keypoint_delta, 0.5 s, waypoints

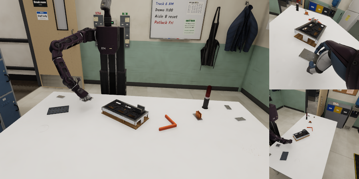R -346 588 1113, 21 92 32, 84 0 -55, 19, tips 15 17 91, 15 61 91, 6 38 53, -8 36 47, -18 35 42. Base. Camera 671, 1 41 91, 100 -2 0

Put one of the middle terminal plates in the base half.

R499480500514501492488500509t501516494i502485494m500500500r500499500l500500500
